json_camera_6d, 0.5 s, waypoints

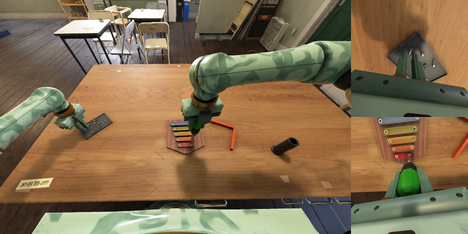R 75 31 424, -1 60 80, 98 -14 12, 34. L -468 55 600, 0 60 80, 9 -79 60, 11. Base. Camera 543, 0 -60 -80
{"right": {"position": [0.075, 0.031, 0.424], "rotation": [-0.185, -0.785, 0.592, 0.983, -0.143, 0.118], "gripper": 0.034}, "left": {"position": [-0.468, 0.055, 0.600], "rotation": [-0.996, -0.074, 0.056, 0.093, -0.793, 0.602], "gripper": 0.011}, "base": [0.000, 0.000, 0.000]}

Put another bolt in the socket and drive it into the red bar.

{"right": {"position": [0.076, 0.034, 0.424], "rotation": [-0.185, -0.784, 0.592, 0.983, -0.143, 0.118], "gripper": 0.000}, "left": {"position": [-0.468, 0.060, 0.608], "rotation": [-0.996, -0.075, 0.057, 0.094, -0.793, 0.601], "gripper": 0.011}, "base": [0.000, 0.000, 0.000]}
